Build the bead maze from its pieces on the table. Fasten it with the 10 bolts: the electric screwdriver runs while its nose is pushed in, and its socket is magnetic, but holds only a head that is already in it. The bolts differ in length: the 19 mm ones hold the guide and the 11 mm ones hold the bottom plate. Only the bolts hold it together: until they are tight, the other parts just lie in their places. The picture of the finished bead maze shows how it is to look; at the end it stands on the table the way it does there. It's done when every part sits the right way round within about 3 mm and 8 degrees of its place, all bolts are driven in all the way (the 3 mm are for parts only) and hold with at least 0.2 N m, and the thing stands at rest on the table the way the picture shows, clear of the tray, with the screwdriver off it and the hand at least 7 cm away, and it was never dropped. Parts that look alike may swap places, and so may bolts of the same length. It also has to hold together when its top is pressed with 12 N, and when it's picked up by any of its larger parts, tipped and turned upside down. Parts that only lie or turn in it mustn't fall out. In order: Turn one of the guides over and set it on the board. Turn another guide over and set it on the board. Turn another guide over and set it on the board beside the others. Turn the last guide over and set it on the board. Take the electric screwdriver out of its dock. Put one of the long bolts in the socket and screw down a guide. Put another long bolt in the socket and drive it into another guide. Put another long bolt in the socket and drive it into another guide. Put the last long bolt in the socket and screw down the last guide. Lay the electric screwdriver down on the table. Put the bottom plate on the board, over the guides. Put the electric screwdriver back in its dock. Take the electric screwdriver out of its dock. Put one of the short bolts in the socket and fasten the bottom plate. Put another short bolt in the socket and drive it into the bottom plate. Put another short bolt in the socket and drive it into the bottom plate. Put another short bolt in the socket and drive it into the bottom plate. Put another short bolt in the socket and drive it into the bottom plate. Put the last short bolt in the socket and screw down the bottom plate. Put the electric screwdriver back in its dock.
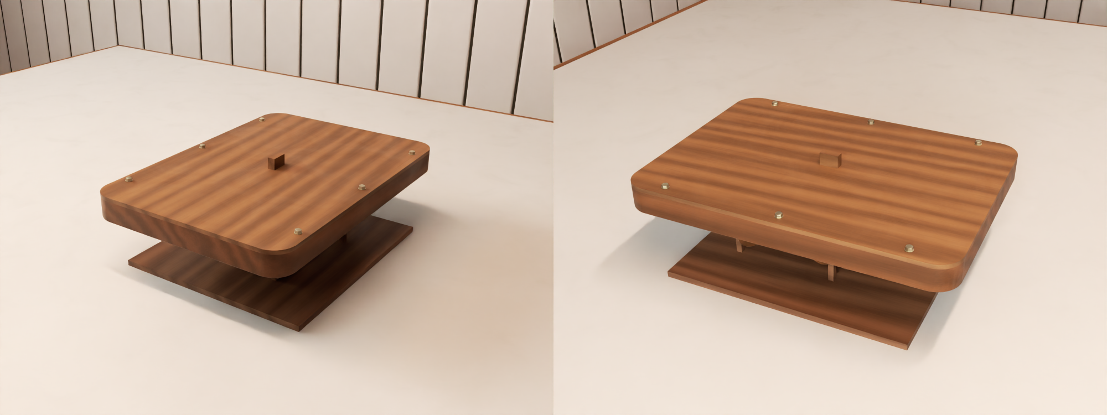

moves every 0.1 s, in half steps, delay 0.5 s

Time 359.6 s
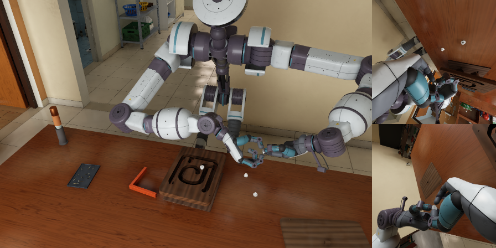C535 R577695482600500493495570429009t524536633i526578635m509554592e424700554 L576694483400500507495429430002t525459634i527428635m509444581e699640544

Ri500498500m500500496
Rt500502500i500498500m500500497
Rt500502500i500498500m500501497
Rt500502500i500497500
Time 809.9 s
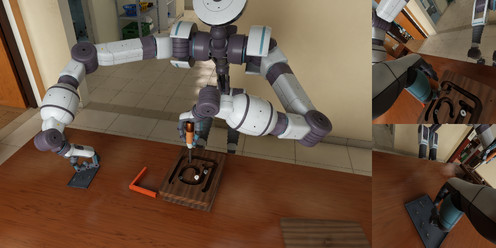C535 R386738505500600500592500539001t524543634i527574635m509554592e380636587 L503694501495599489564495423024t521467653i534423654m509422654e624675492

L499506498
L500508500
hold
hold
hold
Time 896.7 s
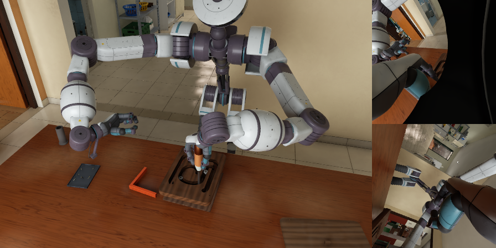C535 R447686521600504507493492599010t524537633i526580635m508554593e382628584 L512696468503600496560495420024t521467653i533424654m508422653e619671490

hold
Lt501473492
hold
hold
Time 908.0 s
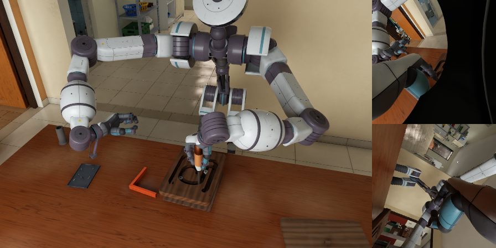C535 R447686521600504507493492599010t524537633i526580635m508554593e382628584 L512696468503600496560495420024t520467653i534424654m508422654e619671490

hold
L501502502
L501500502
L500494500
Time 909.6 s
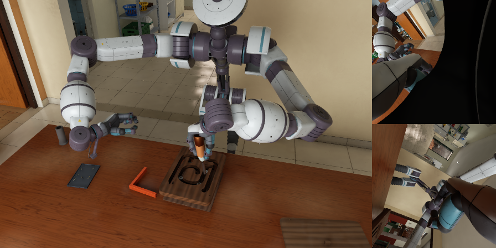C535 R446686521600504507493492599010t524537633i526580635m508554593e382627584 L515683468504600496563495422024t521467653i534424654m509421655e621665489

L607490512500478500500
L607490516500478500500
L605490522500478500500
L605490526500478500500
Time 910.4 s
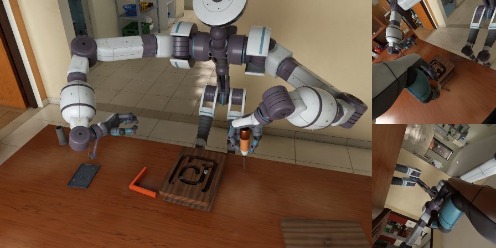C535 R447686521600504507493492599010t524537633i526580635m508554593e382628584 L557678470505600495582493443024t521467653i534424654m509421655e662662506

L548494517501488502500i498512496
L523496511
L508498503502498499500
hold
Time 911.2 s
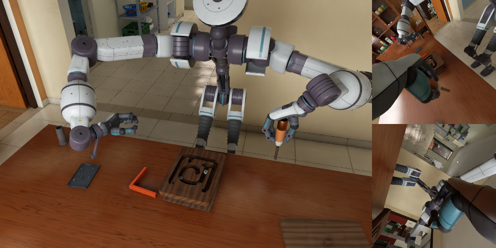C535 R447686521600504507493492599010t524537633i526580635m508554593e382628584 L589675479503600496593495464024t521467653i534424654m508421654e692652535

hold
hold
hold
hold
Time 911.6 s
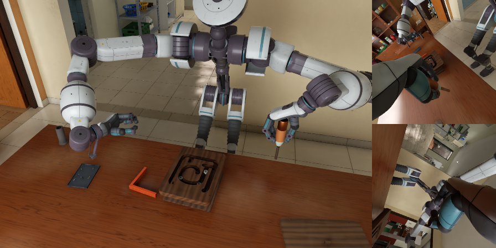C535 R447686521600504507493492599010t524537633i526580635m508554593e382628584 L589676479504600497593495464024t521467653i534424654m508421654e692652535

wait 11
Lm500515494
hold
Li498511496
hold
hold
hold
hold
hold
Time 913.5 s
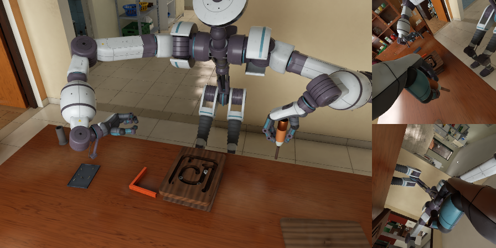C535 R447686521600504507493492599010t524537633i526580635m508554593e382628584 L589676479504600497593495464024t521467653i534424654m509421654e692652535

hold
hold
hold
hold
hold
hold
hold
Lm499515493
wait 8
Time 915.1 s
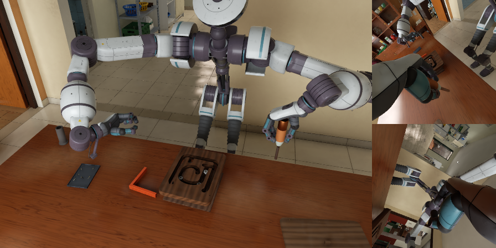C535 R447686521600504507493492599010t524537633i526580635m508554593e382628584 L589676479504600497593495464024t521467653i534424654m508422654e692652535

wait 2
B500500504
B500500516
B500500533
B500500549
B500500561
B500500569
B500500572
B500500570
B500500562
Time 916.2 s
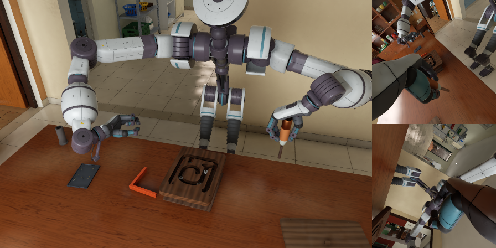C535 R451686517599504511489492599010t524537633i526580635m508554593e384628577 L595675481504600497595495468024t521467653i534424654m508422654e696652541

B500500550
B500500534
B500500517
L496498500
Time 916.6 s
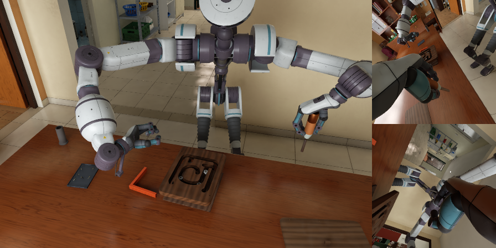C535 R476686501595504530471492595010t524537633i526580635m508554593e398628547 L624676492505600498599495487024t521467653i534424654m508422654e711652570

Li498510497
Lm500515493
hold
hold
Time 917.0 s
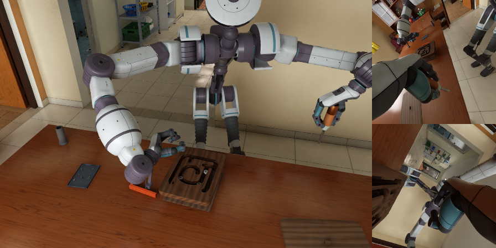C535 R497686491590505544457492590010t524537633i526580635m508554593e413627526 L644676505504600498600496501023t521467653i534424654m508422654e719652595

hold
hold
hold
hold
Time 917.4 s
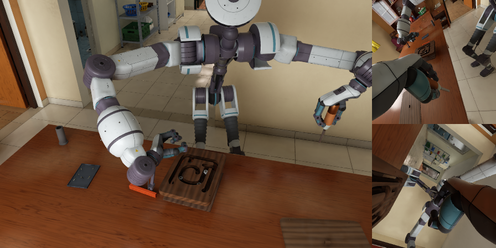C535 R497686491590504544456492590010t524537633i526580635m508554593e413628525 L645676506505600498600495502024t521467653i534424654m508422654e719652596

hold
hold
hold
hold
hold
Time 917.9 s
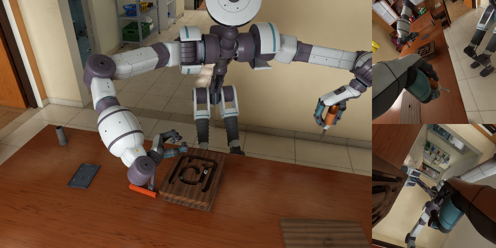C535 R497686491590504544456492590010t524537633i526580635m508554593e414628525 L645676506505600498600495502024t521467653i534424654m509422654e720652596

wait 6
Lt502474492
R504500496498498500500
R511504485492496502500
R522508469482490505500e523510477
R540514452472484505500 Le500500500
R553518437464480508500e563498445
R566514425456476506500 Le500486504
R570530426454472508500
R578514420450470505500
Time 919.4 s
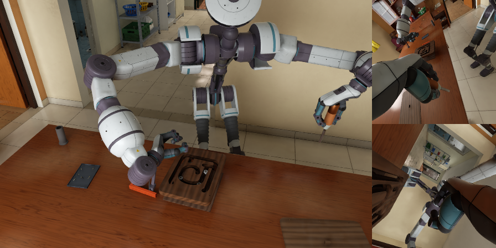C535 R498687490589506545455493589010t524537633i526580635m508554593e415627524 L645676506505600498600495502024t521467653i534424654m509422654e719652596

R578528426452468504500e601478445
R582522426452468502500 Lt501474492
R585522430452466502500 Lm499516493
R585522434454464500500e596478465
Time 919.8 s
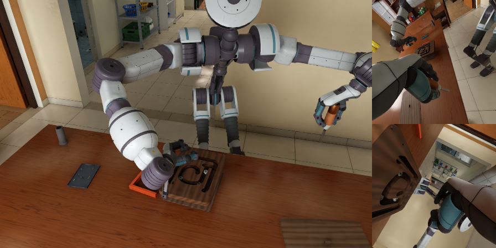C535 R507692479582521554444511582010t524537633i526580635m508555593e427628513 L645677506505600499600495502024t521467653i534424654m509422654e719654596

R587522438454462498500
R589524439456462498500
R591524441456460498500
R591526443456460498500e587484484
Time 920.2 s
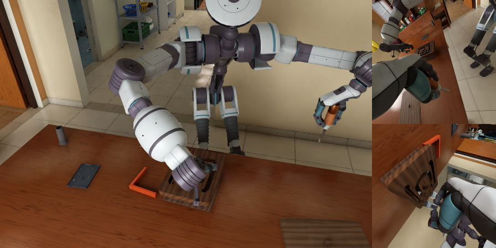C535 R522696463568541561427533559010t524537633i526580635m508555593e448623502 L645676506505600498600495502024t521467653i534424654m509422654e720652596

R593524447458458496500
R594524451458458496500
R594522453460456496500
R594524455460456496500
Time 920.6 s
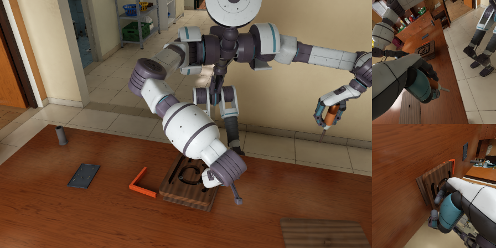C535 R539702450552559562416548525010t524537633i526580635m508555593e468620495 L645676506505600498600495502024t521467653i534424654m508422654e720652596

R596526457460456496500
R596526457460456498500
R598528461462454498500
R598530463462454500500
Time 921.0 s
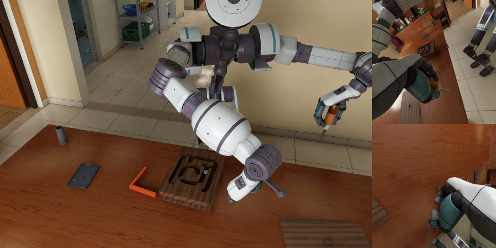C535 R557708438536574556415552486010t524537633i526580635m508555593e485619492 L645676506505600498600495502024t521467653i534424654m508422654e720653596

R600530467462454500500e562518503
R601528469462456500500e556530503 Le500492504
R601530471462456500500
R601528471462456502500e558530507
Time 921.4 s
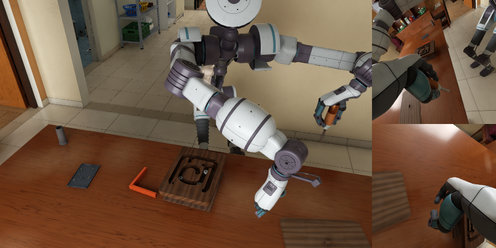C535 R576713429521587545427544448010t524537633i526580635m508555593e500619491 L645676506505600498600495502024t521467653i534424654m508422654e720653596

R593538479466458504500e546554504
R579538484470466504500e530568502 Lt500474492e500498500
R557536487478476501500e516568501
R532538492486486499500e504562502 Le500494502
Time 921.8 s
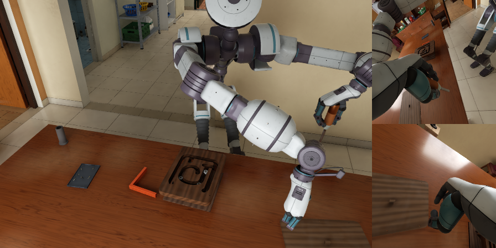C535 R596720421508596527449528418010t524537633i526580635m508555593e514623492 L645676506505600498600495502024t521467653i534424654m508422654e719653596

R512540499492492498500e496558500
R504524498
R498520500e494528500
hold
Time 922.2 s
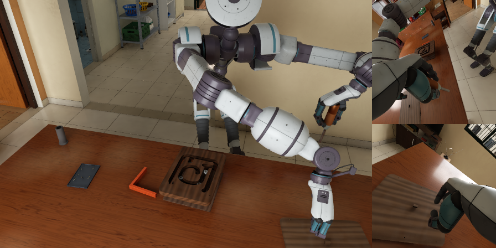C535 R614726415500600507475507404010t524537633i526580635m508555593e525633493 L645676506505600498600495502024t521467653i534424654m508422654e719653596

hold
hold
hold
hold
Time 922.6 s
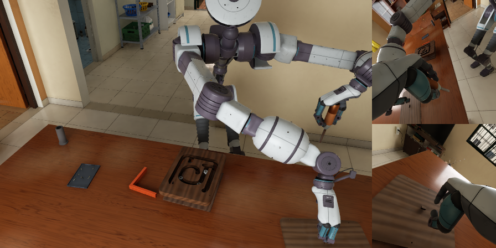C535 R618733414500600501482501402010t524537633i526580635m508555593e526644493 L645676506505600498600495502024t521467653i534424654m508422654e720651596

Lm500516492
hold
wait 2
Lm499516493
hold
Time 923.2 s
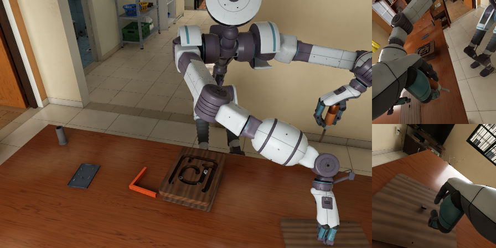C535 R618734414501600500482500402010t524537633i526580635m508555593e525646493 L645676506505600498600495502024t521467653i534424654m508422654e720652596

Lt501474492
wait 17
Lt502474492
hold
hold
hold
hold
hold
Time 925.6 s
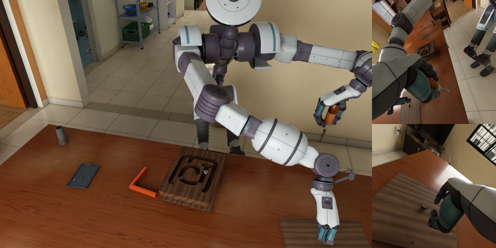C535 R618734414501600500482500402010t524537633i526580635m508555593e525646493 L645676506505600498600495502024t521467653i534424654m509422654e720652596

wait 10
Lm499517492
hold
hold
hold
hold
R504502500
R510508497e510518503
R518516495e518536507
R524528491e527550513
R523530489e531554514
R520532493e525552515
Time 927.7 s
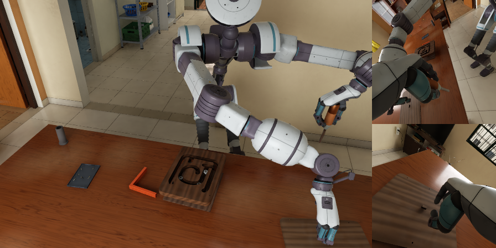C535 R618734414501600500482500402010t524537633i526580635m508555593e525646493 L645676506505600498600495502024t521467653i534424654m509422654e720652596

R512528495e515544511
R506524500
R500518500e500528506
R498512500
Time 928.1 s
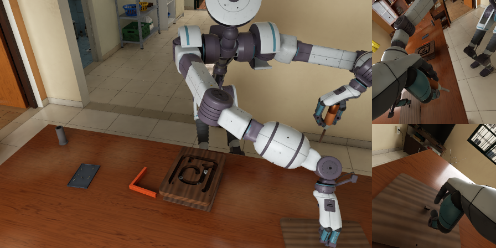C535 R621737413501600500482501402010t524537633i526580635m508555593e528652495 L645676506505600498600495502024t521467653i534424654m509422654e720652596

R498510500e498520504
R500504500
hold
hold
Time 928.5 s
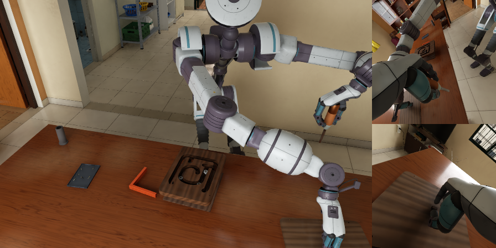C535 R624743412500600501482501402010t524537633i526580635m508555593e533661497 L645676506505600498600495502024t521467653i534424654m509422654e720652596

Ri500499501
hold
hold
hold
